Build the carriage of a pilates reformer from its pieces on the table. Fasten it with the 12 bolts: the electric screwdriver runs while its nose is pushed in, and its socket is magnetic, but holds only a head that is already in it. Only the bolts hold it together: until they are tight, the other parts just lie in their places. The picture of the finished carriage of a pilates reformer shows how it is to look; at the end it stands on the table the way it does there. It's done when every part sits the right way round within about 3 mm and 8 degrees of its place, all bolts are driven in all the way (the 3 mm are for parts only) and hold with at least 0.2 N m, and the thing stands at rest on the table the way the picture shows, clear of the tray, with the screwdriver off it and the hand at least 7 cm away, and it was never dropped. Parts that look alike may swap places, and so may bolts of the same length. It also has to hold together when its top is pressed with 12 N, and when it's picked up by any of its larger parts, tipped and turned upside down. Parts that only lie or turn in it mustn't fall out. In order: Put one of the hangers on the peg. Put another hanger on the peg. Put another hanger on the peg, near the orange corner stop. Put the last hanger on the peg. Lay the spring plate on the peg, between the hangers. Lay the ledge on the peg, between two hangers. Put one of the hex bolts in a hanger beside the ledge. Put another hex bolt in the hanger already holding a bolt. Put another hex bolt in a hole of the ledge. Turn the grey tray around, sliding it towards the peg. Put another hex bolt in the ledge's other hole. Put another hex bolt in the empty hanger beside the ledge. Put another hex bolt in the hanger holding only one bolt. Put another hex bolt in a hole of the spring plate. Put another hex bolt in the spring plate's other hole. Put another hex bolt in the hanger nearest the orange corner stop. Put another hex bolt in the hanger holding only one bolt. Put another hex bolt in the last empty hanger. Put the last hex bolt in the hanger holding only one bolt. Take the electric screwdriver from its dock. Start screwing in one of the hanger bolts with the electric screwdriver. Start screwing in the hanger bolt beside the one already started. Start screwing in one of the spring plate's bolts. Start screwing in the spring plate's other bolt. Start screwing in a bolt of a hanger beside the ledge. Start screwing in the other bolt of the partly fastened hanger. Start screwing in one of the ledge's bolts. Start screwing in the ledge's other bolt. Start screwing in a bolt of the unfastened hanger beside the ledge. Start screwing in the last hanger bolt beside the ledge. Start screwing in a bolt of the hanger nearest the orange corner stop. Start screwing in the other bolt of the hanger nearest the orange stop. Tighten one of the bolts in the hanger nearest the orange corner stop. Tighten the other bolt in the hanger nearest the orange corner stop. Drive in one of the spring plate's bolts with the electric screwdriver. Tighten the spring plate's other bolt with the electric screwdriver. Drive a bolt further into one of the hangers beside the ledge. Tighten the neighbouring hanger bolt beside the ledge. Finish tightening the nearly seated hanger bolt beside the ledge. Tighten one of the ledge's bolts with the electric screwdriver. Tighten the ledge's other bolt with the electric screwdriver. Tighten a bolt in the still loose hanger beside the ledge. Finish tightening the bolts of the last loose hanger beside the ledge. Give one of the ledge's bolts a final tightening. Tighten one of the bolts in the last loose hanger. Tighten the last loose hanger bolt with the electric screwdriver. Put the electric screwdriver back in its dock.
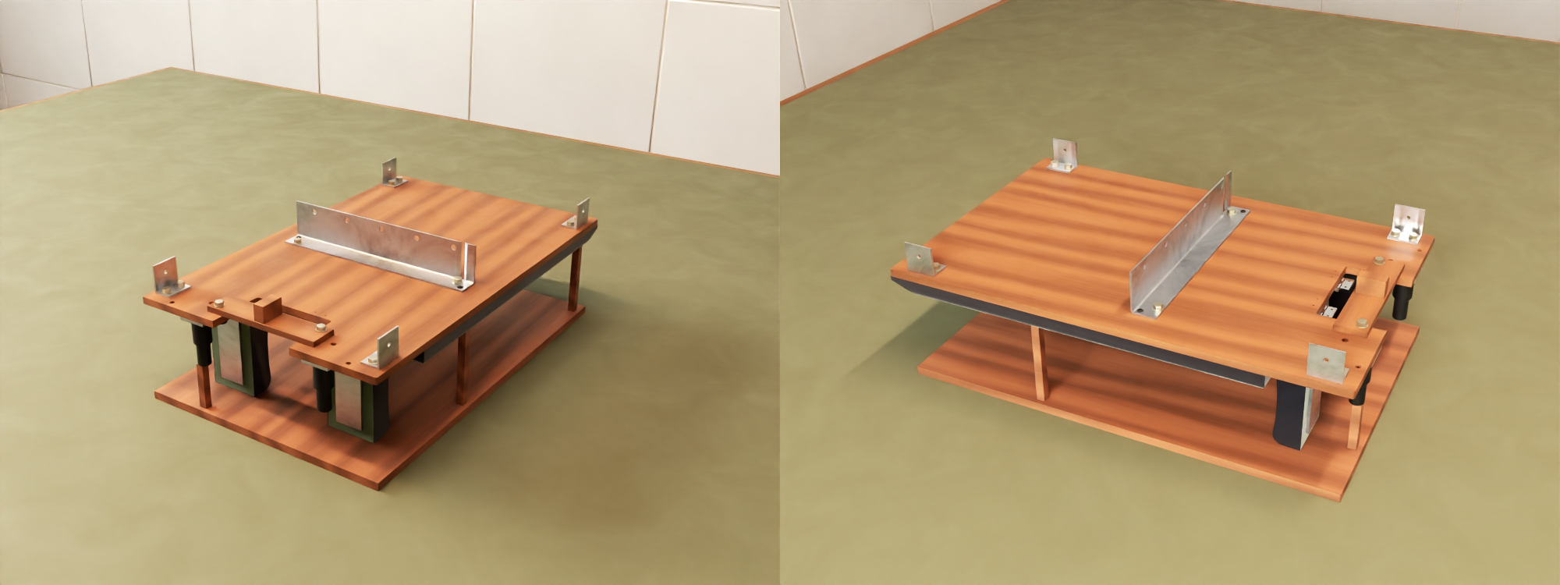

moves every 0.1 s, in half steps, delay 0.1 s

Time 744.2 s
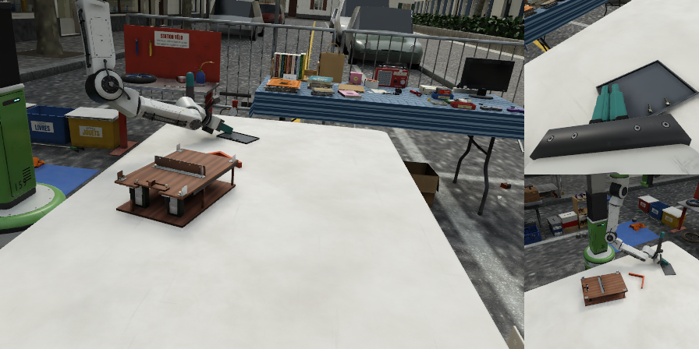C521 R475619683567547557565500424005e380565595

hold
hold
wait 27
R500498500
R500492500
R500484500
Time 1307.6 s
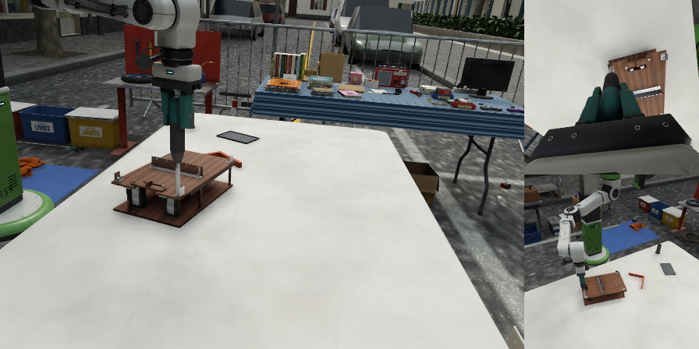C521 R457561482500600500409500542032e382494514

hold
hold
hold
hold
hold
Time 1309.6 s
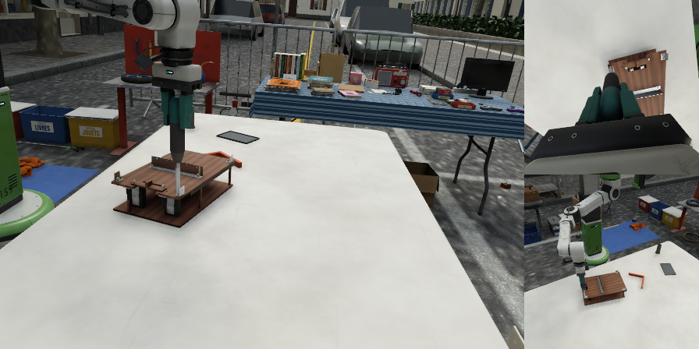C521 R457561482500600500409500542032e382494514

hold
hold
hold
hold
hold
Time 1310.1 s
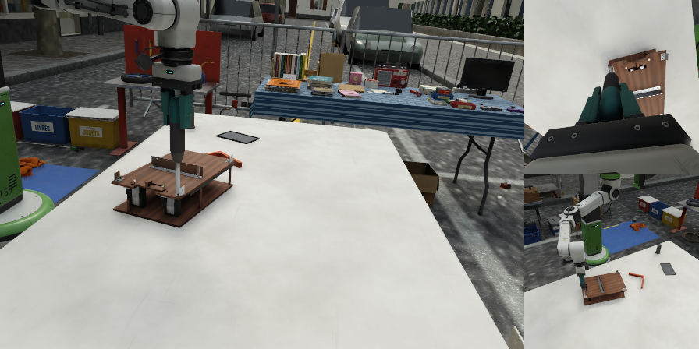C521 R457561482500600500409500542032e382494514

hold
hold
hold
hold
hold
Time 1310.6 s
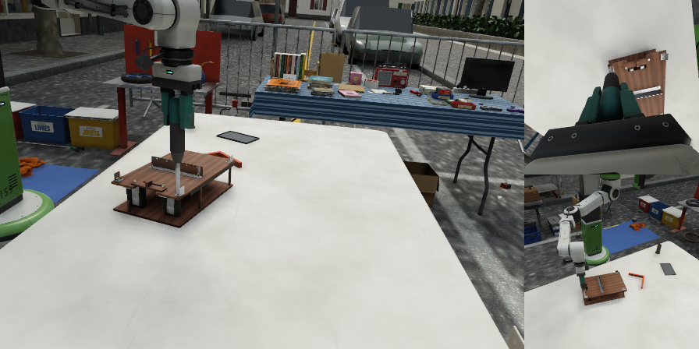C521 R457561482500600500409500542032e382494514

hold
hold
hold
hold
hold
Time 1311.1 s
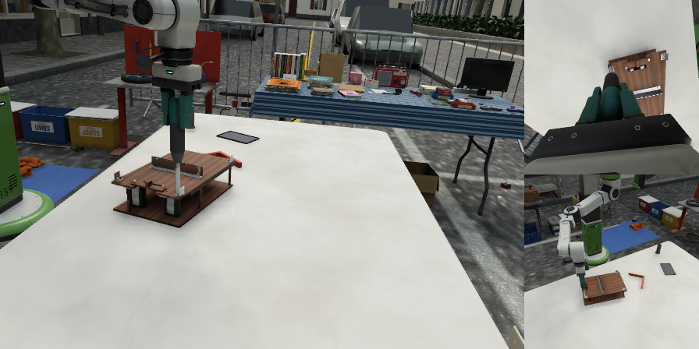C521 R457561482500600500409500542032e382494514

hold
hold
hold
hold
hold
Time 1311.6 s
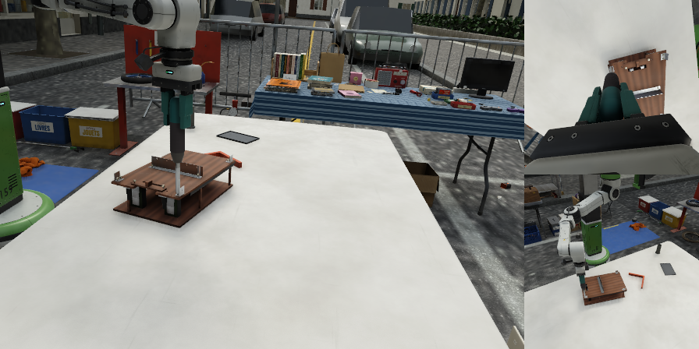C521 R457561482500600500409500542032e382494514

hold
hold
hold
hold
hold
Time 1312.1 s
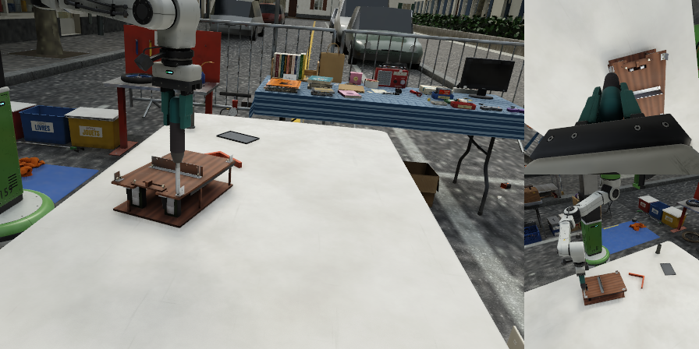C521 R457561482500600500409500542032e382494514

hold
hold
hold
hold
hold
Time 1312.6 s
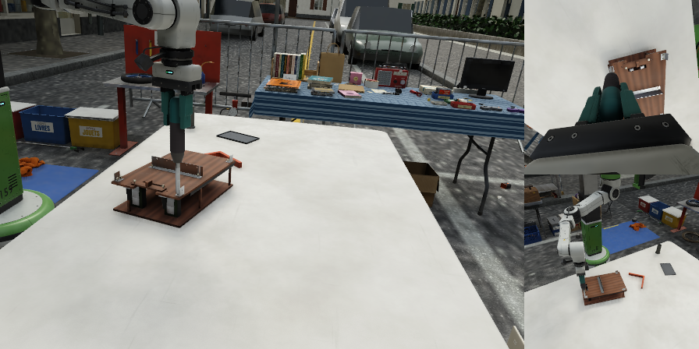C521 R457561482500600500409500542032e382494514

hold
hold
hold
hold
R500498500
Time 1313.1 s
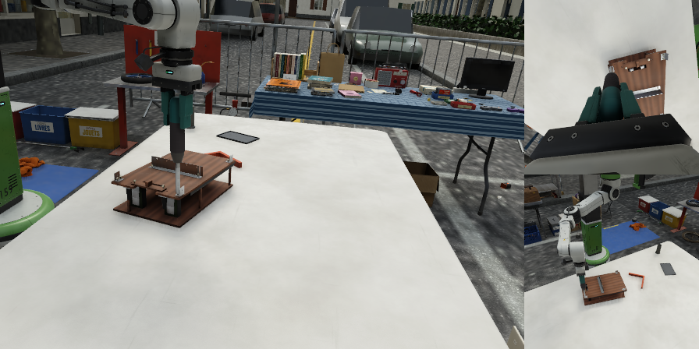C521 R457561482500600500409500542032e382494514

R498494500
R498486500
R498476500
R500470502
R499476506
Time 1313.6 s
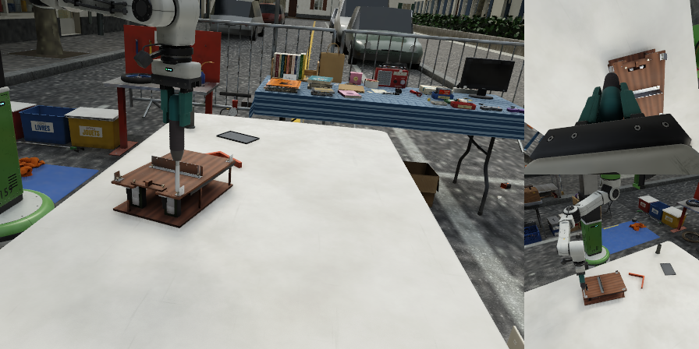C521 R457559482500600500409500542032e381493514

R502482511
R507488517
R510494522e502506502
R509498520
R505498515
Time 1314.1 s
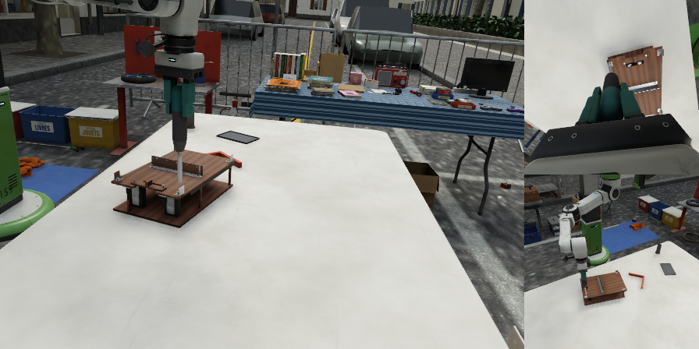C521 R458555486500600500409500542032e381492514

R503498507
hold
hold
hold
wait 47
R497496495
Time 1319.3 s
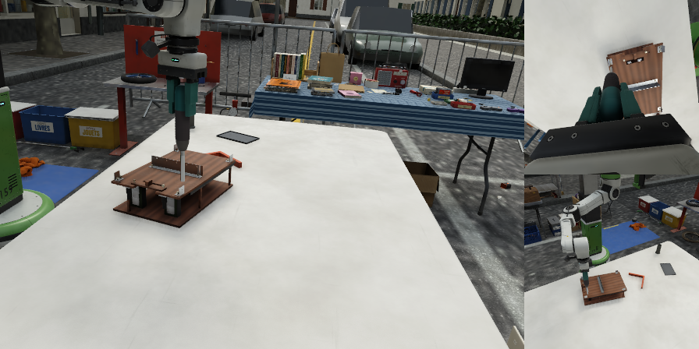C521 R459556487500600500409500542032e381492514

R492496490
R492502490
R494510497
R500514500
R504514499
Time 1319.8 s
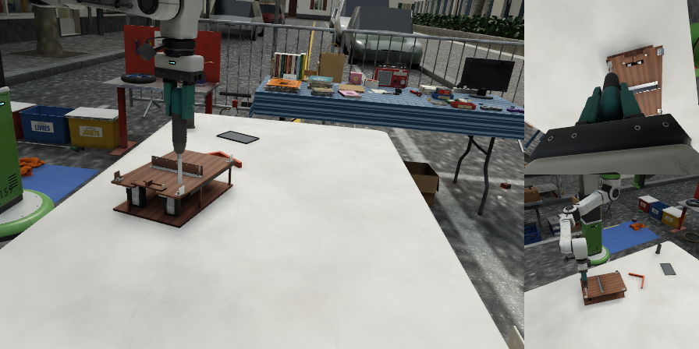C521 R458557486500600500409500542032e381493514

R506510499
R502506500
R498502500
R498502500
hold
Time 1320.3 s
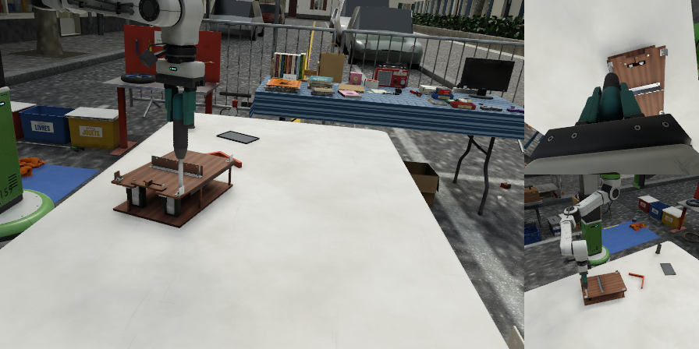C521 R459560485500600500409500542032e382494514

R498498500
hold
R498498500
hold
hold
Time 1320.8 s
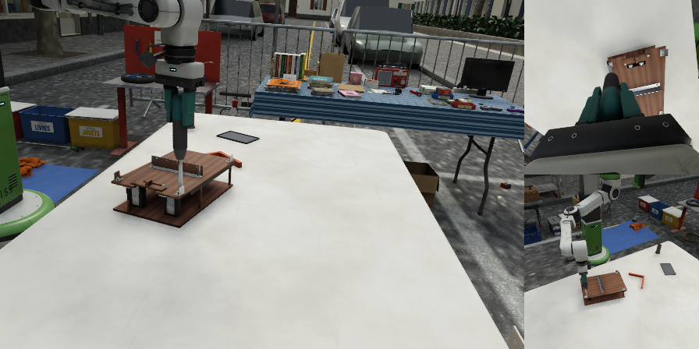C521 R458560485500600500409500542032e381495514

hold
hold
hold
hold
R498498500500480500500
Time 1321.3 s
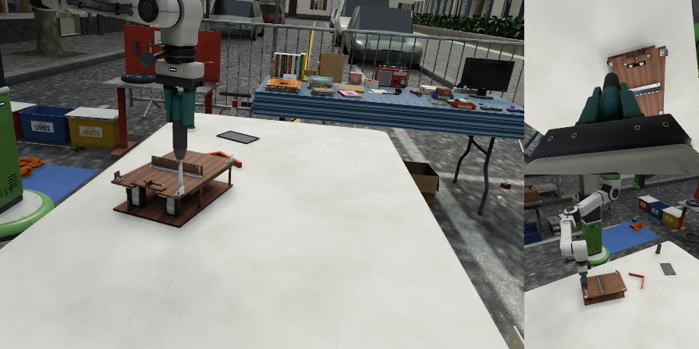C521 R458560485500600500409500542032e381495514

R498498500500442500500
R500498500500416500500
R502498498500408500500
R502498498500448500500
R502498500500522500500
